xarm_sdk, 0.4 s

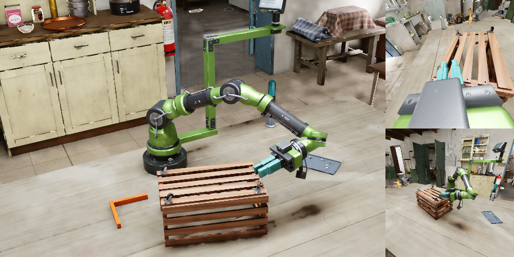R 469 129 193, 4 -98 -21, -100 -4 -1, 12. Camera 1514 -548 981, -81 36 -46, 42 90 -4
arm.set_servo_cartesian([468.9, 129.1, 192.7, -177.3, -77.7, -90.2])
arm.set_gripper_position(110)

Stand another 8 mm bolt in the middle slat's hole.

arm.set_servo_cartesian([450.8, 169.3, 194.5, -179.4, -66.3, -88.1])
